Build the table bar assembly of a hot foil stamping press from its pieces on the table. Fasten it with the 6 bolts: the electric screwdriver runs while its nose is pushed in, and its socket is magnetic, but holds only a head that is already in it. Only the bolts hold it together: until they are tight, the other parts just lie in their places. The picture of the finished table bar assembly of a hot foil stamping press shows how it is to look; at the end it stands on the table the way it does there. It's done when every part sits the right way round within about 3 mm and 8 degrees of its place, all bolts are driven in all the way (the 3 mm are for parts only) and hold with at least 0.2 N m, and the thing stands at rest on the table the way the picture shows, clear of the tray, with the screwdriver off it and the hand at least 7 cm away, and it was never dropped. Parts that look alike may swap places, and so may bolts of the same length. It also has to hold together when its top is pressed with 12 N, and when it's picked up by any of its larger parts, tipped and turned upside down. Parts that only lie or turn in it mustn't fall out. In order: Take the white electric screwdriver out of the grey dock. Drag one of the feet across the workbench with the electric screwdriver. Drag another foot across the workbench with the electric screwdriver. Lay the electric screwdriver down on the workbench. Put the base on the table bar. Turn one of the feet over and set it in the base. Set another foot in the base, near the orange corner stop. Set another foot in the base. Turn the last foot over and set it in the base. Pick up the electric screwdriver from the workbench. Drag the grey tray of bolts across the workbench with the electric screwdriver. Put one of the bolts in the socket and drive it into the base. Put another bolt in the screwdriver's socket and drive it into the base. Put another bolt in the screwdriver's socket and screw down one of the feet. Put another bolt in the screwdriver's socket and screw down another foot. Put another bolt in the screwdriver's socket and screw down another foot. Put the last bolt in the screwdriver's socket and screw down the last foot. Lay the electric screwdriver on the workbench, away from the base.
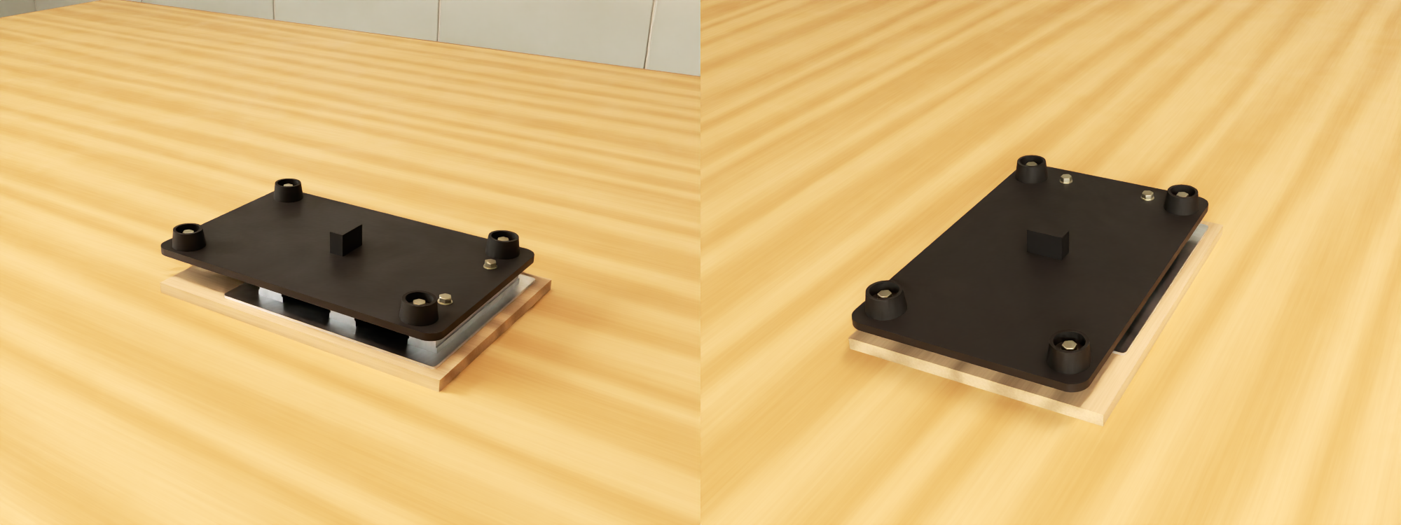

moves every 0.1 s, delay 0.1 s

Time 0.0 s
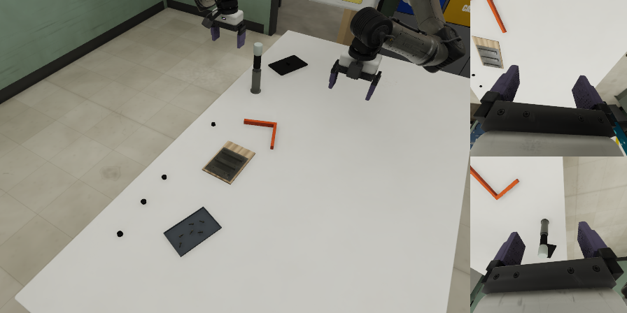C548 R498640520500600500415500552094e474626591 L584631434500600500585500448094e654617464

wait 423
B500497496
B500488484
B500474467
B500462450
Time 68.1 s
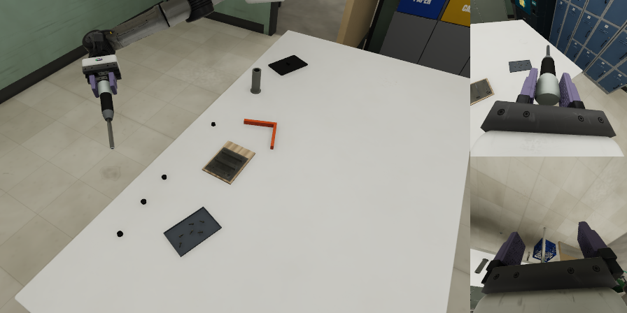C548 R403648686500600500486500599094e442634750 L412634435527522406404500473038e472604510

R500533500e499534500 L500533500e500534500
R500535500e497537501 L500535500e499536501
R500537499e496538502 L500536499e500537500
R500537499e494539502 L500536499e500538500
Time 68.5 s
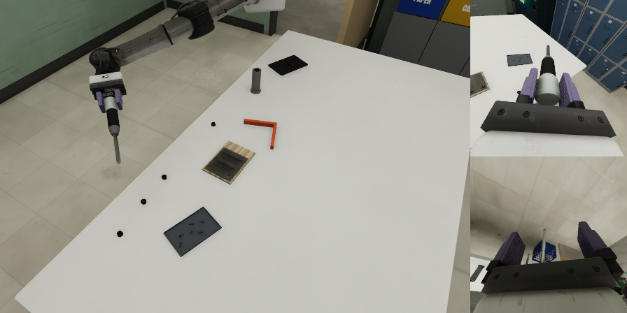C548 R403663686500600500486500599094e444649750 L412649435527522406404500473038e472619511

R500537499e492540503 L500536500e500538500
R500536500e490540504 L500535500e500536499
R499534500e488539506 L499533500e499534499
R500532500e487538506 L499531500e499532498
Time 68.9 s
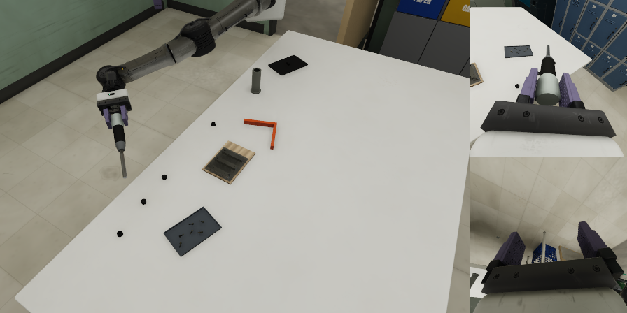C548 R403679686500600500486500599094e446664749 L412665435526522406404500473038e472635511

R500529500e485536507 L499528500e500529497
R500526500e484533508 L500524499e500525496
R500522500e483529508 L499521499e500521496
R500517500e482524508 L499516499e500517496
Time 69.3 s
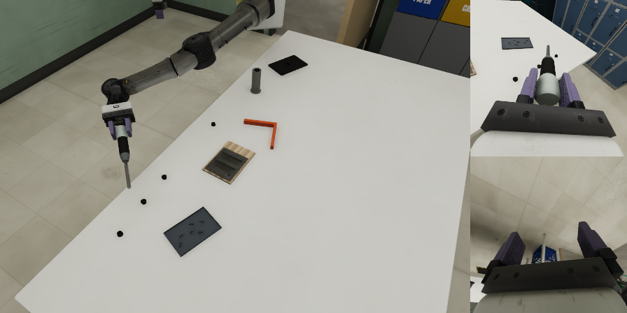C548 R403691686500600500486500599094e446675748 L412677435526522406404500473038e472646512

R500511500e483519508 L499511499e500512496
R499507500e484514507 L499506499e500507497
Re486508506
Re489505505 Le500500499
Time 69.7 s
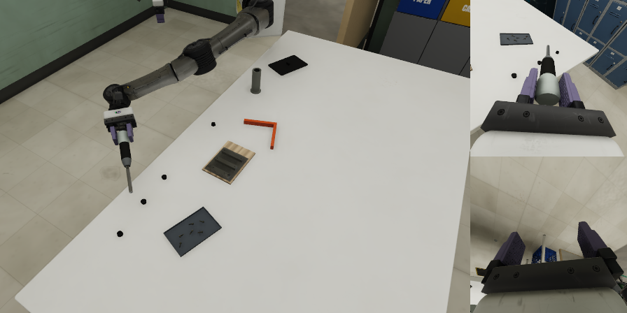C548 R403694686500600500486500599094e444679749 L412680435526522406404500473038e472650511

Re492503504
Le499497500
hold
R500500499
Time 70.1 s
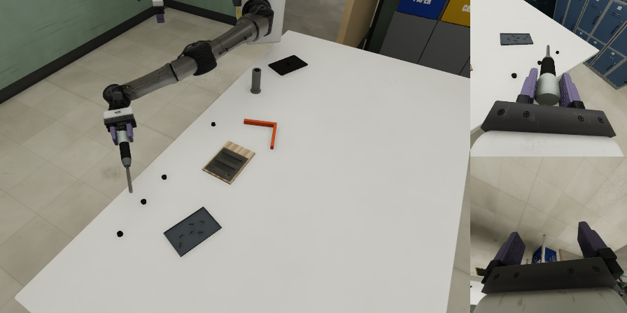C548 R403693686499600500486500599094e442679750 L412679435527522406404500473038e472649510

L500501500
hold
hold
hold
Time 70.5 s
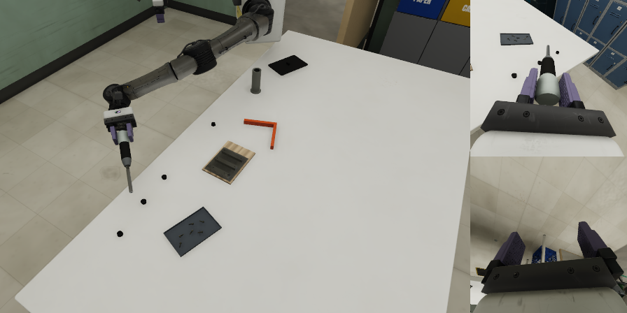C548 R403693686500600500486500599094e443679750 L412679435527522406404500473038e472649510

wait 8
L499501500
L498504500
L498510501
L500519500499499499500
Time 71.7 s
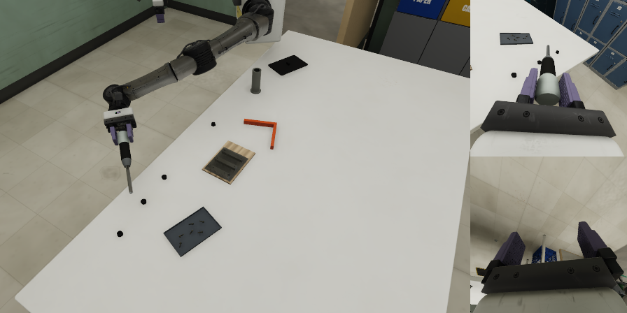C548 R403693686500600500486500599094e443679750 L412682435527522406404500473038e471651511

L501522499
L501518499
L500510500
hold
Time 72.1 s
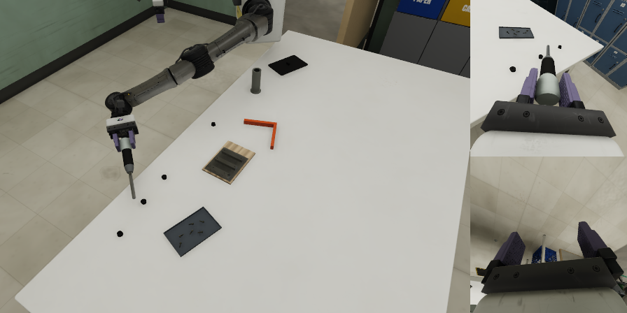C548 R403693686500600500486500599094e443679750 L412689435528522406404500472038e469656513

hold
L500499499
hold
hold
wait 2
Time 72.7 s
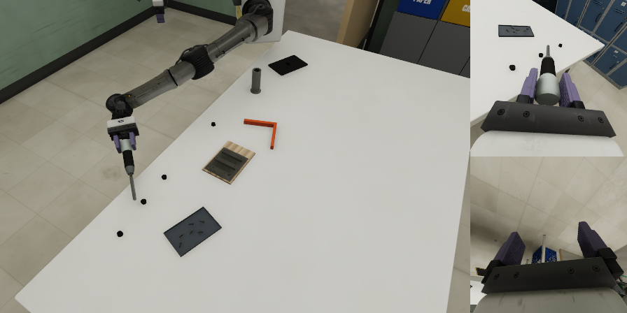C548 R403693686500600500486500599094e443679750 L412690435528522406404500472038e469656513

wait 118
L499502499
L499506499499500500500
L499512499
L498516499498499500500
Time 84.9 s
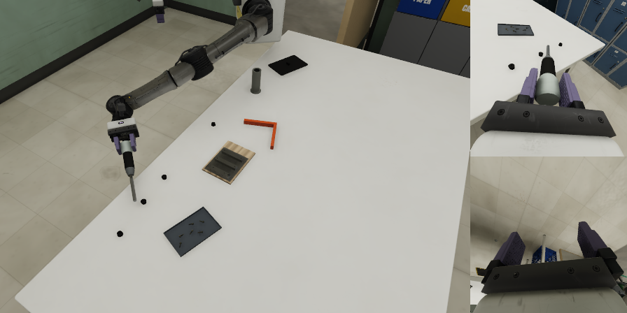C548 R403693686500600500486500599094e443679750 L412693434528521406404500472038e468659515

L500516499
L502513501
L508507501499498500500
L515502502499494499500
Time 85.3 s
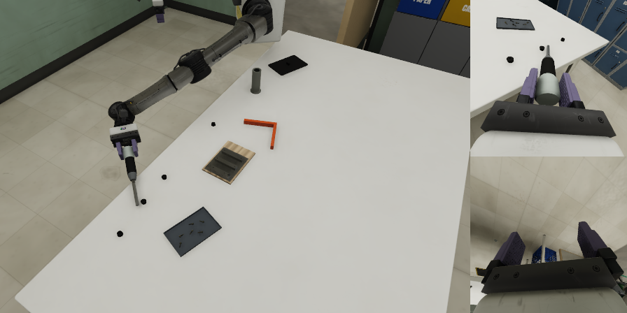C548 R403693687500600500486500599094e443679750 L413699435529520407405500470038e466663517

L520499504500490499500
L521499506500488500500
L523499507499490500500
L524499509499495500500
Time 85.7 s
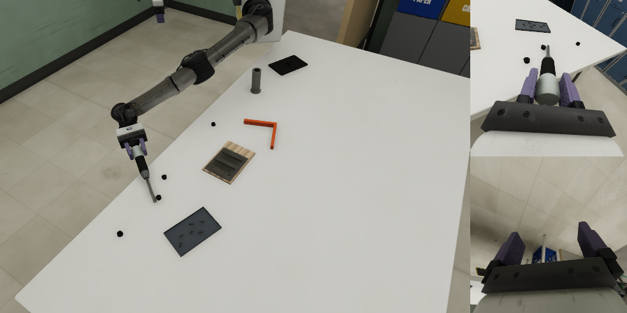C548 R403693687499600500486500599094e443679750 L423699438544520412410500455038e471661513

L525498509500498500500e528481476
L524499509500498500500
L523499510
L522501512
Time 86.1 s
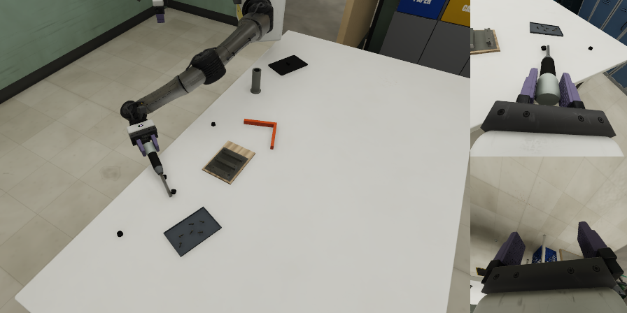C548 R403694686500600500486500599094e443679750 L432699442545521413411500454038e482655503

L523500511499498500500
L524500510
L520500508
L514499506500499499500
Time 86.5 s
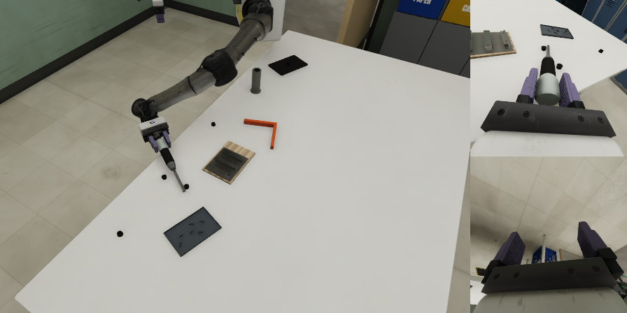C548 R403693686500600500486500599094e443679750 L442699446546520414412499453038e492653498

L507499504
hold
hold
L500499499
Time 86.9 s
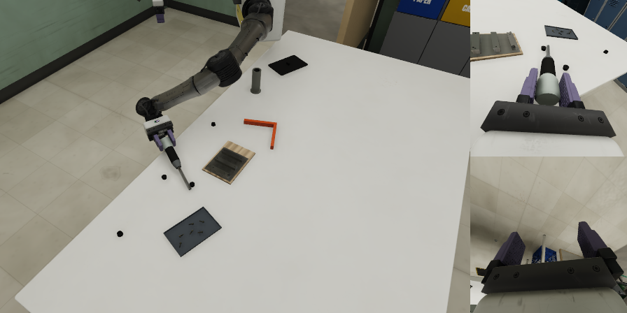C548 R403693686500600500486500599094e443679751 L444699447547520414412500452038e494652497

hold
hold
hold
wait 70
L499497500
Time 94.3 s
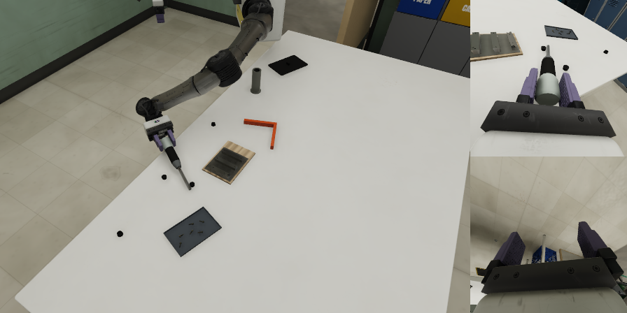C548 R403693686500600500486500599094e443679750 L444699447547520414412500452038e494652497

L499493500
L499486499500502500500
L499478498500505500500
L497470497499512500500
